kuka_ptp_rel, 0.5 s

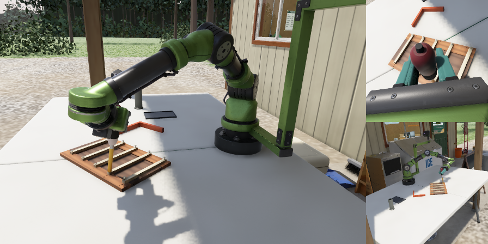R joints -50 58 -29 61 -72 133 -91, 417 141 156, -18 -86 -48, -95 28 -16, 35. Camera 393 787 382, -22 -92 -33, -97 22 2

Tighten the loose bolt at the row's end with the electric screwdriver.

PTP_REL {A1 -6.12, A2 0.40, A3 1.08, A4 5.73, A5 -3.95, A6 -0.37, A7 16.25}
GRIP(24.9)
